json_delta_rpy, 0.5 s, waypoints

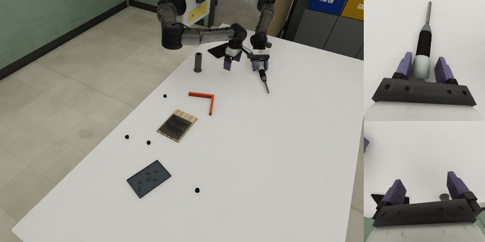R 490 -245 87, 0 0 -100, 0 -100 0, 94. L 606 -108 26, 51 -64 -57, -78 -62 0, 54. Base. Camera 959 -1298 865, -41 53 -74, 79 61 0

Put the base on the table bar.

{"right": {"position": {"x": -38.4, "y": 47.5, "z": -2.1}, "rotation": {"roll": 0.0, "pitch": 0.0, "yaw": -4.6}, "grip": 0.79}, "left": {"position": {"x": -0.7, "y": 0.1, "z": 35.1}, "rotation": {"roll": 0.0, "pitch": -0.1, "yaw": 0.1}}, "base": {"forward": -0.1, "left": 0.1, "turn_left": 0.0}}
